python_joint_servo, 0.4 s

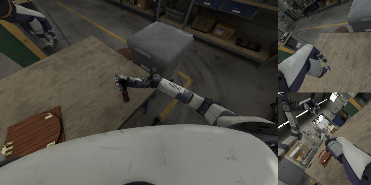R joints 30 31 -55 99 140 -50 -6, 371 61 199, -73 68 9, 68 72 10, 0, tips 64 95 79, 23 61 92, 5 55 86, -12 55 87, -32 68 91. L joints 105 66 -81 111 78 -83 45, 540 301 374, -1 0 -100, -100 0 1, 6, tips 15 -32 124, 16 -61 126, 7 -44 74, -10 -40 66, -21 -40 59. Torso joints 676. Base. Camera 116 -8 611, 49 -6 -87, -13 -99 0
right.servo_j([0.518, 0.535, -0.962, 1.720, 2.437, -0.865, -0.096])
right.gripper.move(0.000)
right.move_thumb(0.064, 0.095, 0.079)
right.move_index(0.023, 0.061, 0.092)
right.move_middle(0.005, 0.055, 0.086)
right.move_ring(-0.012, 0.055, 0.087)
right.move_little(-0.032, 0.068, 0.091)
left.servo_j([1.833, 1.148, -1.409, 1.931, 1.364, -1.448, 0.782])
left.gripper.move(0.006)
left.move_thumb(0.015, -0.032, 0.124)
left.move_index(0.016, -0.061, 0.126)
left.move_middle(0.007, -0.044, 0.074)
left.move_ring(-0.010, -0.040, 0.066)
left.move_little(-0.021, -0.040, 0.059)
torso.move(0.676)
base.move(0.000, 0.000, 0.000)

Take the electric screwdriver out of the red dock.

right.servo_j([0.518, 0.527, -0.967, 1.724, 2.428, -0.853, -0.092])
right.move_thumb(0.060, 0.097, 0.079)
right.move_index(0.023, 0.057, 0.087)
right.move_middle(0.005, 0.053, 0.082)
right.move_ring(-0.012, 0.052, 0.083)
right.move_little(-0.031, 0.061, 0.086)
left.gripper.move(0.005)
left.move_index(0.016, -0.062, 0.126)
left.move_middle(0.007, -0.044, 0.073)
